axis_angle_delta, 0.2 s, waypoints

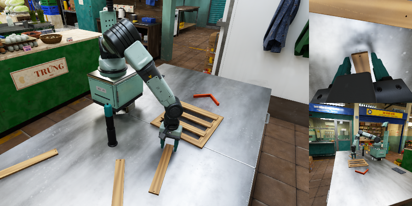R 443 -151 14, -1 0 -100, 97 26 -1, 52. Camera 711 -725 649, -45 72 -53, 84 54 2

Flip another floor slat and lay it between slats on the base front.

position: 0.4 -1.7 0.1; rotation: 1.00 0.01 -0.07 0.2; gripper: 4.7
